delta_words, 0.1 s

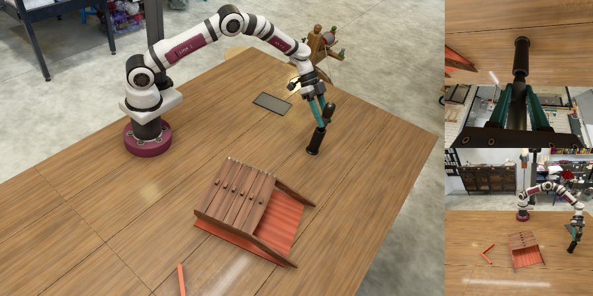R 409 683 809, 45 71 -55, 77 0 63, 29. Camera 829, 6 72 69, 100 -8 0

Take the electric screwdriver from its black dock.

R right 1 up 32 away 1 tipaway 0 close 29
